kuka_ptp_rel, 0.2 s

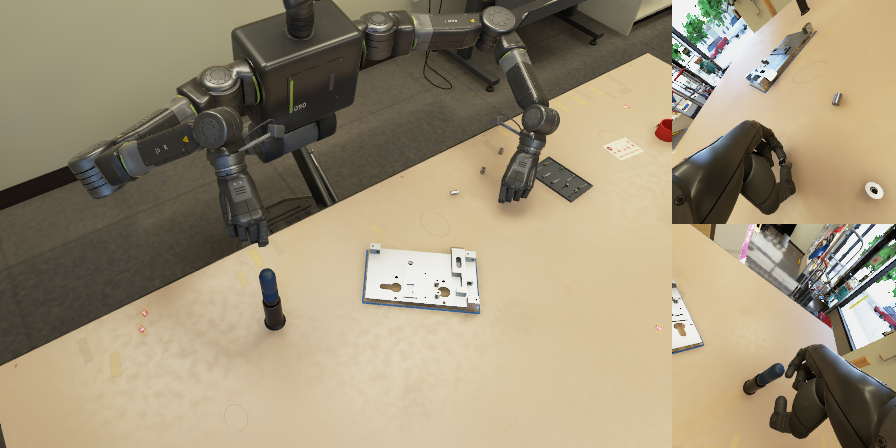R joints 91 75 -51 126 74 -96 54, 437 -333 237, 1 0 -100, 98 -17 1, 16, tips 17 25 106, 17 69 108, 6 43 74, -10 40 66, -21 39 60. L joints 93 70 -99 90 119 -49 -55, 505 344 4, 0 0 -100, -50 86 0, 1, tips 18 -34 106, 19 -57 108, 6 -43 66, -10 -40 59, -21 -40 53. Torso joints 185. Base. Camera 1074 -558 1057, -54 35 -77, 54 84 0

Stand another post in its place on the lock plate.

L: GRIP(0.3)
L: SET_middle({middle_x 0.0, middle_y -1.0, middle_z -0.8})
L: SET_ring({ring_x -0.9, ring_y -1.4, ring_z -1.1})
